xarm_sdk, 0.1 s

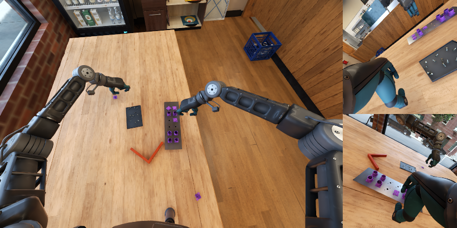R 501 -43 81, -12 -1 -99, -9 100 0, 19, tips 17 23 107, 17 71 108, 6 43 74, -10 40 66. L 615 367 71, 9 4 -100, -43 90 -1, 19, tips 17 -23 107, 17 -71 108, 7 -43 74, -10 -40 66. Base. Head 7 65. Camera 220 7 684, 42 5 -91, 12 -99 0
right.set_servo_cartesian([501.2, -43.3, 81.4, 179.9, -7.2, -174.6])
right.set_gripper_position(170)
right.move_thumb(16.9, 22.9, 106.7)
right.move_index(17.0, 70.8, 107.8)
right.move_middle(6.4, 43.4, 73.9)
right.move_ring(-10.0, 40.5, 66.0)
left.set_servo_cartesian([614.5, 367.2, 71.5, -179.7, 5.7, -154.8])
left.set_gripper_position(164)
left.move_thumb(17.3, -23.4, 106.7)
left.move_index(16.9, -70.7, 107.5)
left.move_middle(6.5, -43.1, 74.0)
left.move_ring(-9.9, -40.4, 65.7)
base.move(0.0, 0.0, 0.0)
head.move(7.0, 65.0)

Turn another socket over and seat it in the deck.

right.set_servo_cartesian([501.2, -43.4, 81.5, 179.9, -7.2, -174.6])
right.set_gripper_position(172)
right.move_thumb(16.9, 23.6, 106.7)
right.move_index(17.0, 70.2, 107.8)
right.move_middle(6.4, 43.4, 74.0)
right.move_ring(-10.0, 40.4, 65.7)
left.set_servo_cartesian([635.5, 412.7, 53.6, -179.7, 7.1, -158.3])
left.set_gripper_position(165)
left.move_thumb(17.3, -23.2, 106.4)
left.move_index(17.0, -70.6, 107.5)
left.move_middle(6.5, -43.6, 73.4)
left.move_ring(-9.9, -40.1, 65.5)
